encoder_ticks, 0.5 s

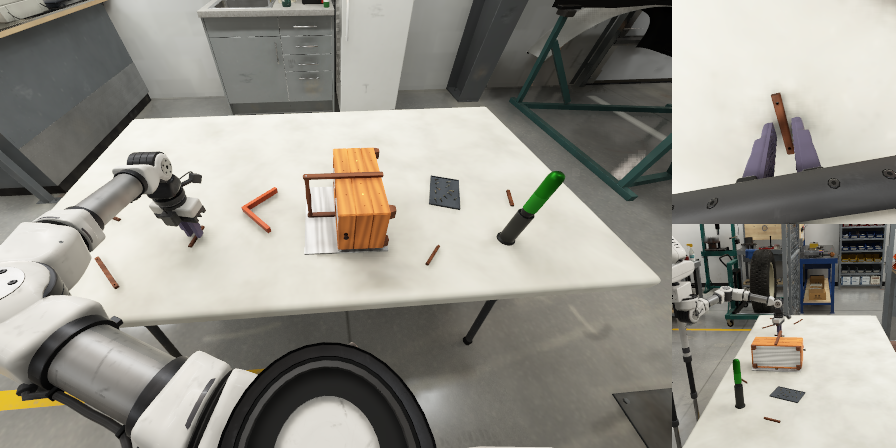R joints -73 98 105 76 78 77 12, 732 360 21, 0 0 -100, -23 -97 0, 19. Torso joints 554. Base. Head -4 49. Camera 248 -6 582, 65 -5 -76, -8 -100 0
1220,3163,3243,2912,2939,2930,2188,19,554,0,0,2048,1998,2607

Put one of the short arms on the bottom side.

1220,3155,3249,2913,2946,2921,2186,15,554,0,0,2048,1998,2607
